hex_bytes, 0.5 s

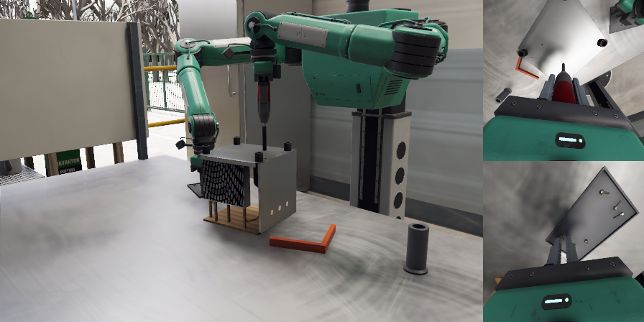R -127 419 1342, 0 100 0, 32 0 95, 11. L 55 138 1145, 0 100 0, 4 0 100, 34. Camera 438, -1 24 97, 100 3 0

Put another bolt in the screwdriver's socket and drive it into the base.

80D8028337FA80D802E777FE7FC801800800800C82
